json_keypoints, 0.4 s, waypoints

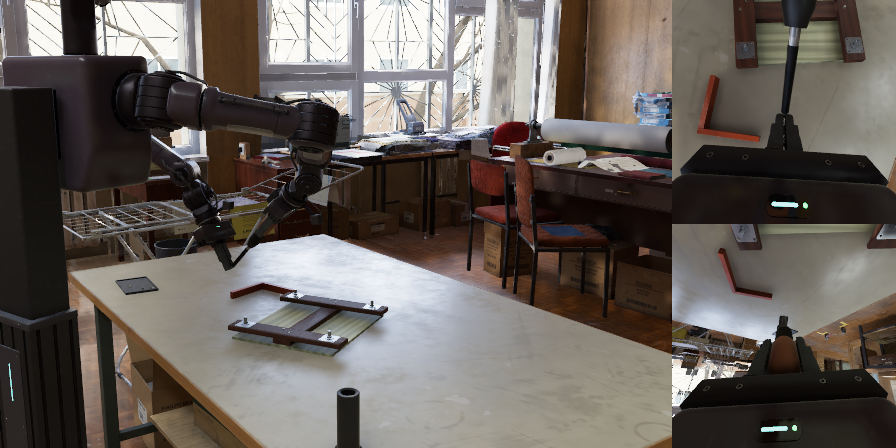R 494 -117 234, 0 70 -71, -97 -16 -16, 34. L 493 17 115, 0 -51 -86, -100 -1 0, 2. Base. Camera -931 -1360 651, 80 57 -21, 58 -82 0
{"right": {"points": [494.0, -201.6, 319.0, 520.2, -112.9, 237.9, 467.5, -121.5, 229.4]}, "left": {"points": [492.9, 78.4, 218.4, 482.5, 17.1, 115.2, 504.1, 17.3, 115.2]}, "base": [0.0, 0.0, 0.000]}

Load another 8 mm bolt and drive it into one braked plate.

{"right": {"points": [494.6, -201.4, 318.6, 502.9, -112.6, 237.7, 485.3, -120.2, 230.2]}, "left": {"points": [491.1, 77.1, 221.9, 482.0, 14.6, 119.3, 502.0, 14.9, 119.3]}, "base": [-0.1, -0.2, 0.000]}
